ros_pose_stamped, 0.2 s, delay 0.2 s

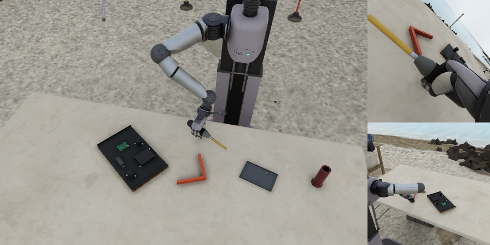R 419 -145 31, 6 10 -99, 87 -50 0, 0, tips 13 34 101, 17 39 104, 4 31 101, -10 38 102. Base. Camera 1268 -27 1125, -64 -15 -76, -21 98 -1
pose: {position: {x: 0.4191, y: -0.1446, z: 0.0312}, orientation: {x: -0.865, y: -0.499, z: -0.050, w: 0.031}}
gripper: {position: 0.0000}
thumb: {thumb_x: 0.0129, thumb_y: 0.0340, thumb_z: 0.1007}
index: {index_x: 0.0174, index_y: 0.0387, index_z: 0.1039}
middle: {middle_x: 0.0042, middle_y: 0.0308, middle_z: 0.1010}
ring: {ring_x: -0.0104, ring_y: 0.0382, ring_z: 0.1018}
base: {forward: 0.0000, left: 0.0000, turn_left: 0.000}

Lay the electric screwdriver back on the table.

pose: {position: {x: 0.4180, y: -0.1447, z: 0.0224}, orientation: {x: -0.865, y: -0.499, z: -0.050, w: 0.032}}
thumb: {thumb_x: 0.0132, thumb_y: 0.0498, thumb_z: 0.0952}
index: {index_x: 0.0145, index_y: 0.0134, index_z: 0.0872}
middle: {middle_x: 0.0043, middle_y: 0.0284, middle_z: 0.0994}
ring: {ring_x: -0.0104, ring_y: 0.0381, ring_z: 0.1018}
base: {forward: 0.0000, left: -0.0001, turn_left: 0.000}
